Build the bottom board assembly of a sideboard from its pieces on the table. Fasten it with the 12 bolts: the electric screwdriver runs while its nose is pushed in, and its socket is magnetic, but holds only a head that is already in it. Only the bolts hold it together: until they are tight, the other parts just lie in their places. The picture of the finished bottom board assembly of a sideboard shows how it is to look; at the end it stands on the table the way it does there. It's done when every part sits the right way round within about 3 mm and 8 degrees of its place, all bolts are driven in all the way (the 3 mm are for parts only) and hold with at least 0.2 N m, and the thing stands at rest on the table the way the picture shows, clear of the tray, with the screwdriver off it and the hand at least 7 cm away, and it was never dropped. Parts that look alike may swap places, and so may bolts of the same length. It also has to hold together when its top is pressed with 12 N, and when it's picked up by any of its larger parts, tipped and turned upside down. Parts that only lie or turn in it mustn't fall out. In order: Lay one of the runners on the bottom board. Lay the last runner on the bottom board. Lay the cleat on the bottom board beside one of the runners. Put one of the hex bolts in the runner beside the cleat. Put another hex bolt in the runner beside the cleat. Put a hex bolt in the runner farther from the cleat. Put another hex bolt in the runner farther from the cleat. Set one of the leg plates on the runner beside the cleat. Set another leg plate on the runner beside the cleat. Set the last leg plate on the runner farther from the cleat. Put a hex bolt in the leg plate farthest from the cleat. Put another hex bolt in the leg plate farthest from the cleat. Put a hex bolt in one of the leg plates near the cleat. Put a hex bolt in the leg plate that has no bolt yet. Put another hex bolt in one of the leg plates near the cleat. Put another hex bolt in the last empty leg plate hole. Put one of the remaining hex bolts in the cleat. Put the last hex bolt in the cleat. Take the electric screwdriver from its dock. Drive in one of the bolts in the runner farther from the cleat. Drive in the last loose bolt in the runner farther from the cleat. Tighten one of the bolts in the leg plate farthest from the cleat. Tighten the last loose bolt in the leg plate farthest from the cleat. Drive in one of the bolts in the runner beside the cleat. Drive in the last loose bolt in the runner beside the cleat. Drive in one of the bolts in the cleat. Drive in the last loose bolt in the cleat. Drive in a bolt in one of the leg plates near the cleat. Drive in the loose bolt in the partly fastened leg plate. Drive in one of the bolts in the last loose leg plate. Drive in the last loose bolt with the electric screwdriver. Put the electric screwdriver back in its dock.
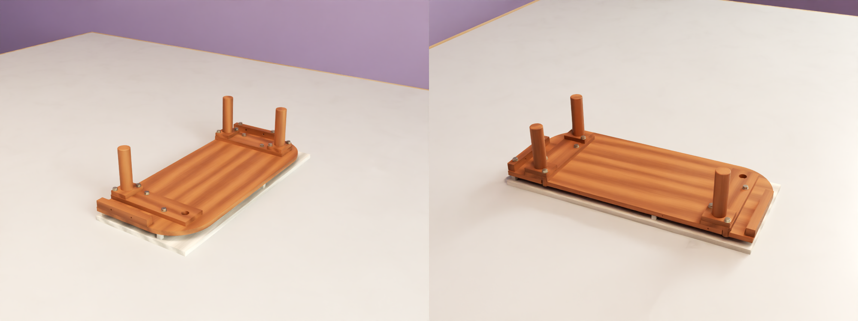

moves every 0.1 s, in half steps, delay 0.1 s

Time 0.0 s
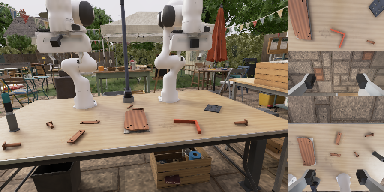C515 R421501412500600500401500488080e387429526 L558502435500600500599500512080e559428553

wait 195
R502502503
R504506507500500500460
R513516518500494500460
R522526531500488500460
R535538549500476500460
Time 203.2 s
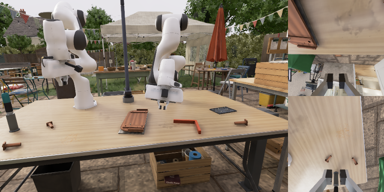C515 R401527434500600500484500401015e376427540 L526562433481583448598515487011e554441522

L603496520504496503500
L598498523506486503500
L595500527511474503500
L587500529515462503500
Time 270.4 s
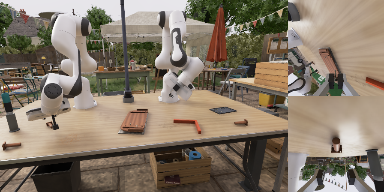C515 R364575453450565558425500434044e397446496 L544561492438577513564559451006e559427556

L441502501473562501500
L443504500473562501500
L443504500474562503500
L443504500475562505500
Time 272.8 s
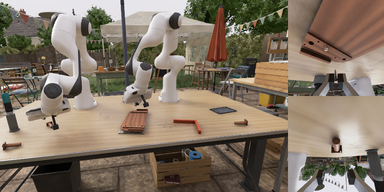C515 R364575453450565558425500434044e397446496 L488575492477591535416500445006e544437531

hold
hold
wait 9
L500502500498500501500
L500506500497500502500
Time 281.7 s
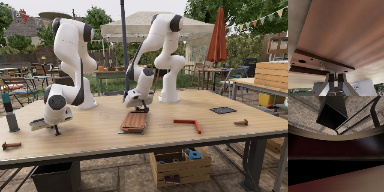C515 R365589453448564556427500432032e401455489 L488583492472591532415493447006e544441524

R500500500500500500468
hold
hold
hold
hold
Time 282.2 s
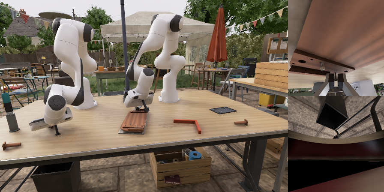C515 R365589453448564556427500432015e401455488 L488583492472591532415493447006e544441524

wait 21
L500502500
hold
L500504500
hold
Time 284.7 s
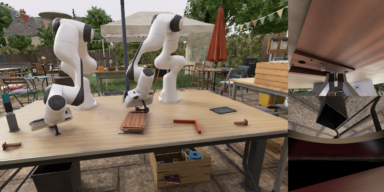C515 R365589453448564556427500432015e401455488 L488583492472590532415493447006e544441524

hold
L499500498500500500515
L500500500500500500505
L500500500
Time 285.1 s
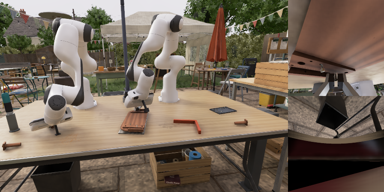C515 R365589453448564556427500432015e401455488 L488583492472591532415493447006e544441523

hold
hold
R500498500
R502494499 L500498500
R502486499 L501492497
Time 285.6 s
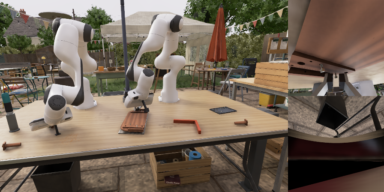C515 R365589453448564556427500432015e401455488 L488583492472590532415493447011e544441523

R502476499 L503486496
R505462497 L504476495
R513448495499500498500 L506464494
R531442494498498492500 L515456489
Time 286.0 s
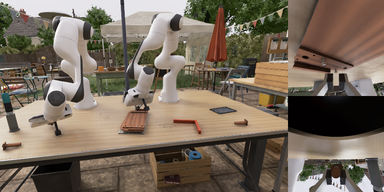C515 R366583452448565556427500432015e400452491 L489580491472591532415493447011e545440526

R549442493496498484500 L527454487499500498533
R569450491492496473500 L546458483498496492500
R583458488488494463500 L563462478497492486500
R594464484486492455500 L581470468495488475500
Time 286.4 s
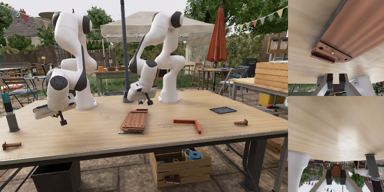C515 R377571451457574551429507430015e397443501 L496571488475592530416495446019e547434535

R601466480484490452500 L592476464492484465500
R601470480483490450500 L598484461487480457500
R602474482481490449500 L600490462482476452500
R602480482481490449500 L601494464479474450500
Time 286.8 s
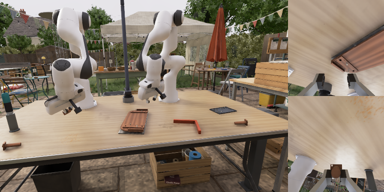C515 R397565447481590540440522423015e393436511 L515566481496597522425511435044e550431543

R607484481476488449500 L603494463477474451500
R608488483476486449500 L604496460474476453500
R609488482474486450500 L604498460472476454500
R609492482473488451500 L604498460469476453500
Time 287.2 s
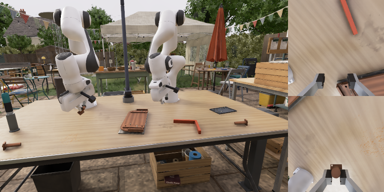C515 R420562444511596525458527414015e391433516 L537565473526596508445522419044e553430545

R608494483471488452500 L605498459467476454500
R606496484470488455500 L605498459466478455500
R606498484468490456500 L605500459465478458500
R608502483468490456500 L603500458466482460500
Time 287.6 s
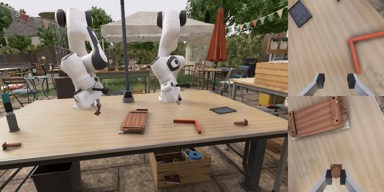C515 R442560441540591508474520405015e394433517 L558564465554584495467516407044e555431541

R608506483469490458500 L602502461469484465500
R601510484472492463500 L599504463475490473500
R593514487477494472500e532528464 L599508465482494480500
R574520488484496479500 L601510464489496488500
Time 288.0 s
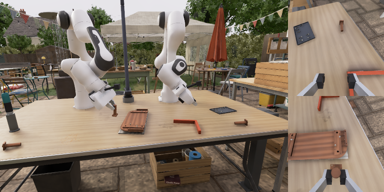C515 R463561437564577494485505401015e399437511 L580564458572568487479503402044e558434533

R555526492490498487500 L603514463494498494500
R531530494496500493500 L601516464
R517530497 L599518467
R505522497 L596520467
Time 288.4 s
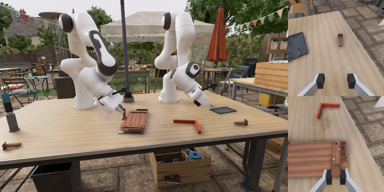C515 R474566436570571491487500401015e404443504 L601567450575564486481500402044e563438526

R502512499 L596524467
R500504500 L594526468
L587530467
L573528471
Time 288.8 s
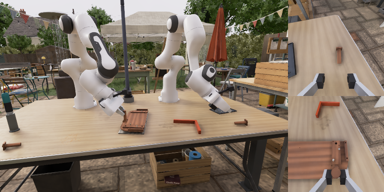C515 R474569436570571491486500401015e405444502 L621571444575564486481500402044e570444519

L556524478
L536516487
L517512493
L507506496
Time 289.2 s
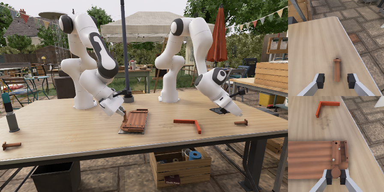C515 R474569436570571491487500401015e405444502 L631576440575564486481500402044e575450513

hold
hold
hold
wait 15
R502504499500500504500
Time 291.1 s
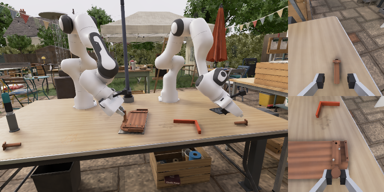C515 R474569436570571491487500401015e405444502 L631576440575564485481500402044e576451513

R504510500501498511500
R507516501504498519500
R508518498504500523500
R508518498504500523500
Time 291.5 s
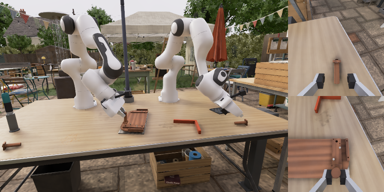C515 R475571436563577493488501401015e407446502 L631576440575564485481500402044e576451513

R505516497501500518500
R503510496499500510500
R502508499
hold
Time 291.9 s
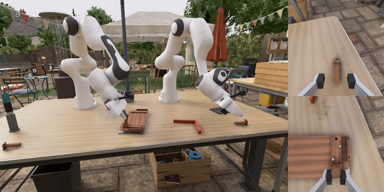C515 R476574435555583494488501401015e411447502 L631576440575564485481500402044e576451513

R502504499
hold
R503500498
R503500501500500496500
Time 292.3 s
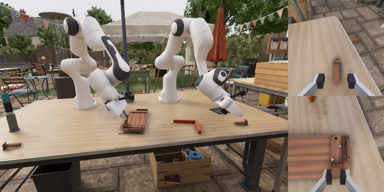C515 R476574435555584494488501401015e412448501 L631576440575564485481500402044e576451513

R500500500499500494500
R498500501499500489500
R497500502499500487500
R496500500499500487500
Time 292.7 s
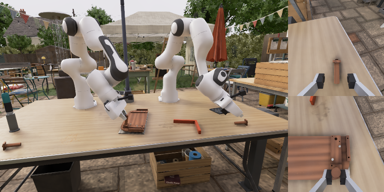C515 R476574435559581493488500401015e411448500 L631576440575564485481500402044e576451513

R494500501499500487500
R494500501499500487500
R494500501499500487500
R496500500501500490500
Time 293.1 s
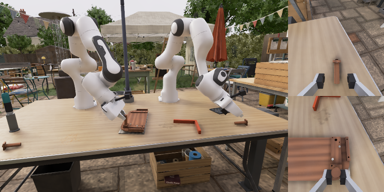C515 R475574435566574492487501401015e408448499 L631576440575564485481500402044e576451513

R497500502501500493500
R498500501
hold
hold
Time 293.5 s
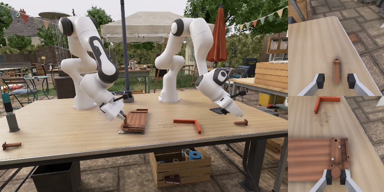C515 R474574435570571492487501401015e406448498 L631576440575564485481500402044e576451513

hold
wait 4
R500502500
hold
R500504500
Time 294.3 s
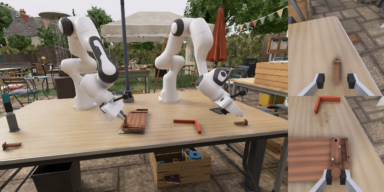C515 R474574435570571492487501401015e406448498 L631576440575564485481500402044e576451513

R500504500
R498504501
R498504501
hold
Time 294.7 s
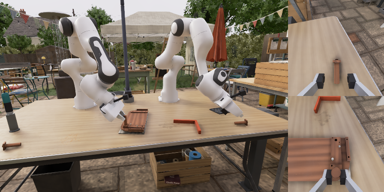C515 R474575435570571492488501401015e407448498 L631576440575564485481500402044e576451513

hold
hold
hold
hold
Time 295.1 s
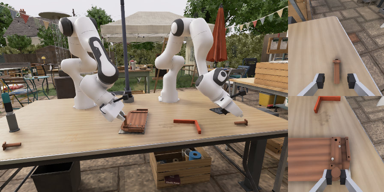C515 R474575435570571492488501401015e407449498 L631576440575564485481500402044e576451513

hold
hold
hold
hold
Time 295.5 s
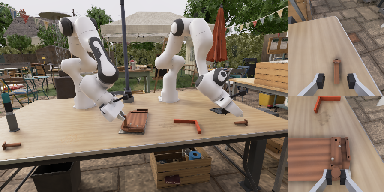C515 R474575435570571492488501401015e407449498 L631576440575564485481500402044e576451513

hold
hold
hold
hold
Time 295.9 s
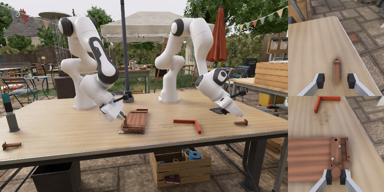C515 R474575435570571492488501401015e407449498 L631576440575564485481500402044e576451513

hold
hold
hold
hold
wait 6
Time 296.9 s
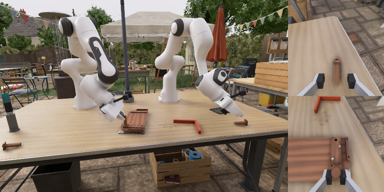C515 R474575435570571492488501401015e407449498 L631576440575564485481500402044e576451513

hold
hold
hold
hold
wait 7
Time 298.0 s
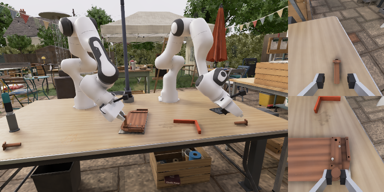C515 R474575435570571492488501401015e407449498 L631576440575564485481500402044e576451513

hold
hold
hold
hold
hold
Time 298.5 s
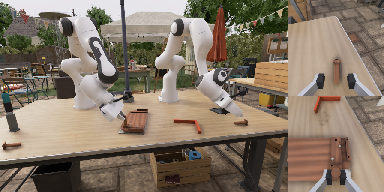C515 R474575435570571492488501401015e407449498 L631576440575564485481500402044e576451513

hold
hold
hold
hold
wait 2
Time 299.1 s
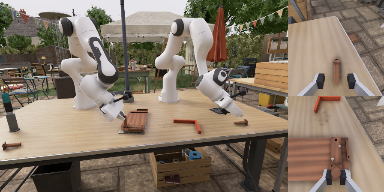C515 R474575435570571492488501401015e407449498 L631576440575564485481500402044e576451513

hold
hold
hold
hold
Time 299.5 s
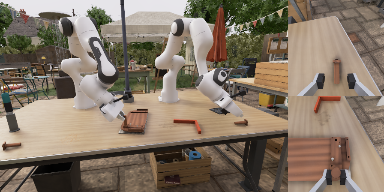C515 R474575435570571492488501401015e407449498 L631576440575564485481500402044e576451513

hold
hold
hold
hold
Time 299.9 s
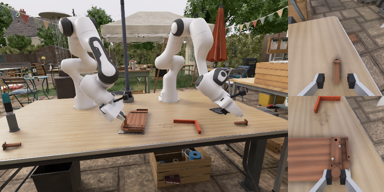C515 R474575435570571492488501401015e407449498 L631576440575564485481500402044e576451513

hold
hold
hold
hold
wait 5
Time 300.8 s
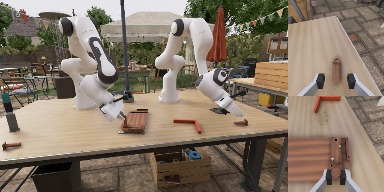C515 R474575435570571492488501401015e407449498 L631576440575564485481500402044e576451513

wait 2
L500504500
L500508500500500500488
L499520498
L499532498
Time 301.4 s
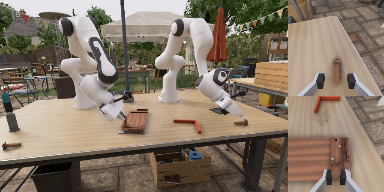C515 R474575435570571492488501401015e407449498 L631577440575564485481500402044e576451512

L499542498
L499540498
L499534498
L499526498
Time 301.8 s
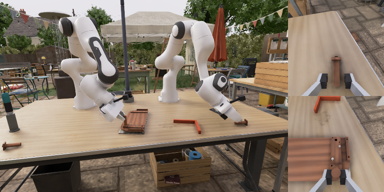C515 R474575435570571492488501401015e407449498 L631584439575564485481500402032e577456508

L499516498
L498512501500502500500
L498504501
hold
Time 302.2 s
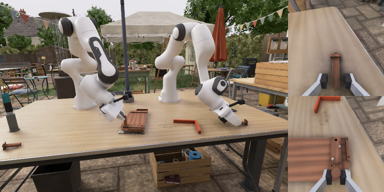C515 R474575435570571492488501401015e407449498 L631588439575564485480500402032e577459506

L500502500
L500502500500500500468
hold
hold
